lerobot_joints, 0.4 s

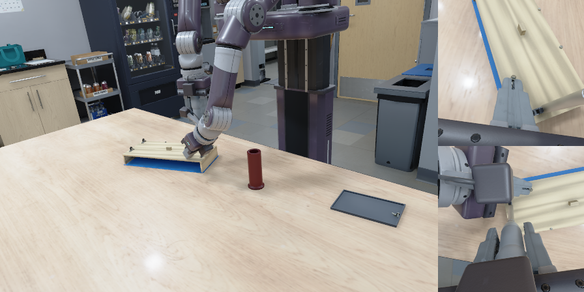R joints -28 49 35 75 -1 20 3, 429 4 175, 1 0 -100, 43 -90 0, 36. L joints -4 94 15 52 76 50 26, 479 -6 64, -1 -74 -67, -100 0 1, 2. Torso joints 890. Base. Camera 1031 804 487, -59 -70 -39, -73 67 -10
{"right_j1.pos": -27.8, "right_j2.pos": 49.1, "right_j3.pos": 34.7, "right_j4.pos": 75.2, "right_j5.pos": -0.7, "right_j6.pos": 20.1, "right_j7.pos": 3.0, "right_grip.pos": 38, "left_j1.pos": -4.1, "left_j2.pos": 93.5, "left_j3.pos": 15.4, "left_j4.pos": 51.6, "left_j5.pos": 76.5, "left_j6.pos": 49.6, "left_j7.pos": 26.3, "left_grip.pos": 2, "t1.pos": 889.7, "forward.pos": 0.0, "left.pos": 0.0, "turn_left.pos": 0.0}

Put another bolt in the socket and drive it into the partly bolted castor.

{"right_j1.pos": -27.7, "right_j2.pos": 49.2, "right_j3.pos": 34.7, "right_j4.pos": 75.1, "right_j5.pos": -0.6, "right_j6.pos": 20.0, "right_j7.pos": 2.9, "right_grip.pos": 0, "left_j1.pos": -4.1, "left_j2.pos": 94.8, "left_j3.pos": 15.1, "left_j4.pos": 50.6, "left_j5.pos": 76.5, "left_j6.pos": 49.6, "left_j7.pos": 26.3, "left_grip.pos": 0, "t1.pos": 889.7, "forward.pos": 0.0, "left.pos": 0.1, "turn_left.pos": 0.0}
